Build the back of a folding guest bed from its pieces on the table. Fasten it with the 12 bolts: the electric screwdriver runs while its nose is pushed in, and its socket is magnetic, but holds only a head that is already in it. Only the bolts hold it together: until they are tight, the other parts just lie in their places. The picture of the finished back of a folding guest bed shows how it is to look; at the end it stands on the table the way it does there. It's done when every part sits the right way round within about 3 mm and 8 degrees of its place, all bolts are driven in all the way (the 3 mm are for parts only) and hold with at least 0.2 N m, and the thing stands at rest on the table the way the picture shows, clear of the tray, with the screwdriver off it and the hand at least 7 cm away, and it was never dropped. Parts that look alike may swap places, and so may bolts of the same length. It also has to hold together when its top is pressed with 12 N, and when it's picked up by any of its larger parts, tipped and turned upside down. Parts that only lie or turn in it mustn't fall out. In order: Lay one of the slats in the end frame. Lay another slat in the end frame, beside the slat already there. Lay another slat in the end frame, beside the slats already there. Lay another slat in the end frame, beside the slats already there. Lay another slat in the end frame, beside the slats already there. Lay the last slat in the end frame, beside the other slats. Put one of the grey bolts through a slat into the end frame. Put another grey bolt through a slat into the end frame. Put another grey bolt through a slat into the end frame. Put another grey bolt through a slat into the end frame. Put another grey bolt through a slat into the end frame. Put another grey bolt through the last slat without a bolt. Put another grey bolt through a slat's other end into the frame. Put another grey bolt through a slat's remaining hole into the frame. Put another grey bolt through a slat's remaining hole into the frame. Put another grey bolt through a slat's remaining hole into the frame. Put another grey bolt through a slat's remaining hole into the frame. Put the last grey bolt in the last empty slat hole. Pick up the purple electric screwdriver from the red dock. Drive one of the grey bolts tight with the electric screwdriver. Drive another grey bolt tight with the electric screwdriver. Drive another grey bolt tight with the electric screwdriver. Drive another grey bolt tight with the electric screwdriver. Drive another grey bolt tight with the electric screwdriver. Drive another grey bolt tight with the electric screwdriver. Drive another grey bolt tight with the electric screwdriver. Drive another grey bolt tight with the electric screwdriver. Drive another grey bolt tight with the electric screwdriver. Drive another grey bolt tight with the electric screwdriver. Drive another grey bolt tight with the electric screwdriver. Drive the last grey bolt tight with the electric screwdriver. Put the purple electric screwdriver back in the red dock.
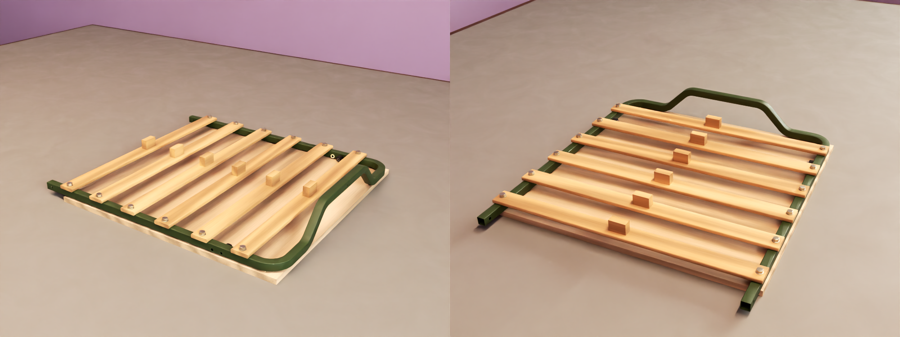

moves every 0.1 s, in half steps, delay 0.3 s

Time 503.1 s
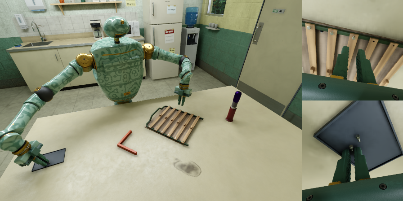C534 R356672365532595507504492600008e341604432 L550655469489598484583500444015e565601549

R500500502500498500497
hold
hold
R500500500500500500508
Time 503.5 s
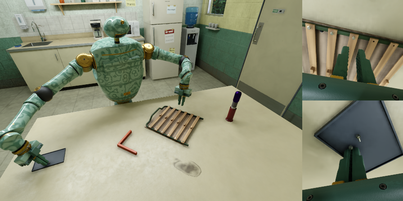C534 R356671365532595506504493600002e341604432 L550655469489598484583500444015e565601549

hold
hold
hold
hold
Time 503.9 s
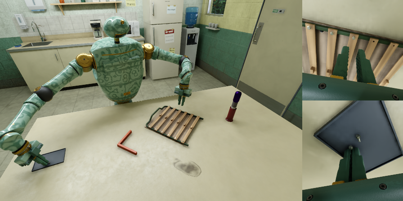C534 R356671365532595506503493600002e341604432 L550655469489598484583500444015e565601549

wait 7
R498496502
R498488502
R503478503500496498500
R512468509495486497500
R526468517488470494500
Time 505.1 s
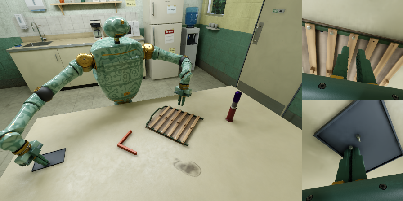C534 R356671365532595506503493600002e340603432 L550655469489598484583500444015e565601549

R545478527481450490500
R561488535474434485500 L498496500
R569492540472428484500 L496488499
R569490542469426482500 L484480491498504500500
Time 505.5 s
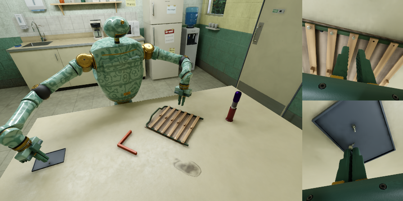C534 R361665367533594505486499599002e335600436 L550655469489598484583500444015e565601549

R569492542469426482500 L458478479497508503500
R573492541469428480500 L433478466497512505500
R573494541466428479500 L414484456495516507500
R573494541465430479500 L404488450494518508500
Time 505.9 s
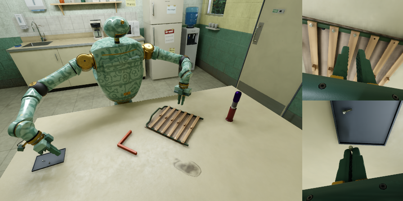C534 R376663376541591505438524575002e330598440 L547652467488598483582500442015e565600546

R575494540464432477500 L404484450494518508500
R575496540464432477500 L407482451494518508500
R569494544464434477500 L408486457494518510500
R567490544464438475500 L409490459494518510500
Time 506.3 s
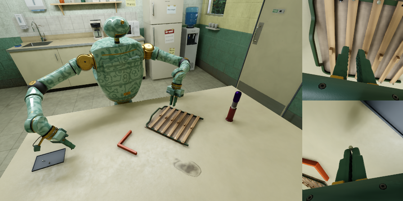C534 R392662385551586507415548524002e329599442 L527649457481597482574502433015e562603533

R569490542463440474500 L406492458492518508500
R571492539461440472500e513534501 L403492454492518508500
R571494541461442472500 L405492452494518508500
R574494545461444472500 L405490452494518508500
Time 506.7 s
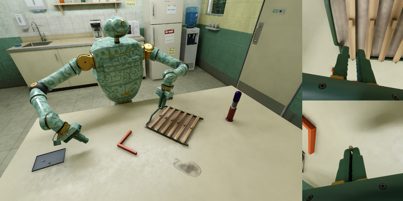C534 R408660394561579512428561467002e330603442 L507646447473594481563503423015e556606518

R572490545458446471500 L405486454494518508500
R570490546458448469500 L407486453492518508500e438512442
R572490545458452469500 L408488455492518508500
R571490543458454467500 L411490459494518510500
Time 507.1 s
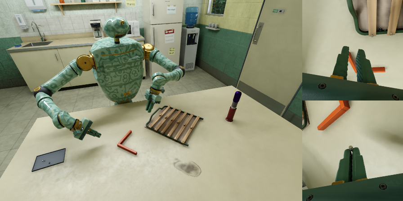C534 R425659404570569519465555424002e334610442 L485644437465592481552503414015e544608503

R571492543458454467500 L415494460494516508500
R569492540460458468500 L426502462493512506500
R555490533467468471500 L444518470495508505500
R539490526474476477500 L463526482497504503500
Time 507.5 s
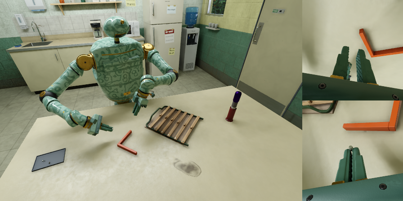C534 R440657413577558525509529405002e340619442 L465642427456588483539502408015e529610492

R522494515485486487500 L481524490
R510496508 L491516496
L498508498
R500498502500500500500
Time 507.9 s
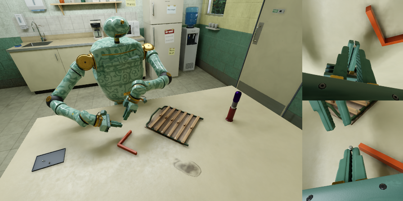C534 R451655420581549531534503406002e345624442 L454646421453587484533500406015e521612488

hold
R500500500
L500500502
hold
hold
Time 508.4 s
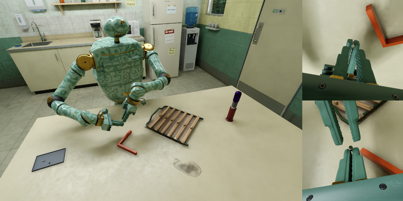C534 R452655420582549531535501406002e345624442 L453648421453587483534500406015e520613488

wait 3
L500500500500500500497
L498506498500500500507
L495512497
L493514497
L493512497
L496506499
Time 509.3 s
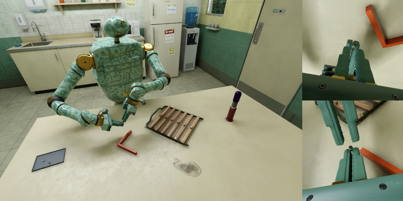C534 R452655420582549531535501406002e346624442 L453649421453587483534500406012e520613488

hold
hold
L500500500500500500497
hold
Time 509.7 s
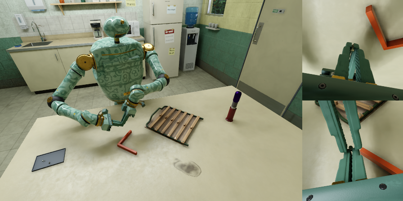C534 R452655420582549531535501406002e346624442 L452651420453587483534500406012e518614488

L500498502500500500497
L500498502
hold
hold
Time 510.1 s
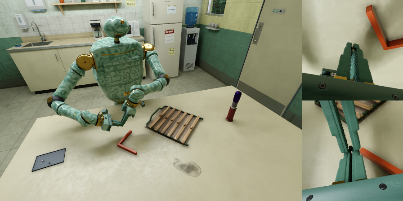C534 R452655420582549531535501406002e346624442 L452651420453587483534500406007e518614488

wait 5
R498498502500500500514
R498498502500500500507
hold
R500500500
hold
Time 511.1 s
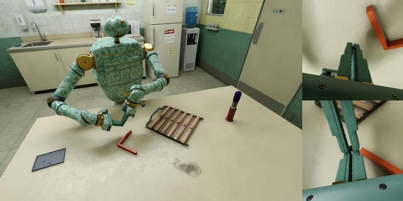C534 R452655421582549531535502406015e345624442 L452651420453587483534500406006e518614488

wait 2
R493500497
R482500494
R464502488503502503500
R450502479508506508500
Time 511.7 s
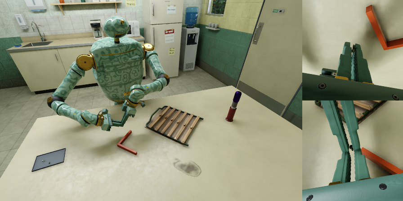C534 R452655420582549531535501406008e345624442 L452651420453587483534500406006e518614488

R438502471519516520500 L509500504500496500500
R431504467529526530500 L525500509500492500500
R430506465535536537500 L548500520500486500500
R430506465538540541500 L568500530500480500500
